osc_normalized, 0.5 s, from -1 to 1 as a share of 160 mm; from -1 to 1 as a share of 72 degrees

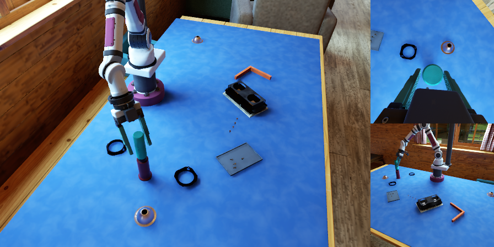R 178 -419 160, 35 -26 -90, -59 -80 0, 54. Camera 486 -901 814, -22 67 -71, 95 31 0

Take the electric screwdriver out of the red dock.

[0.043, -0.024, -0.108, 0.000, 0.000, 0.000, -0.36]
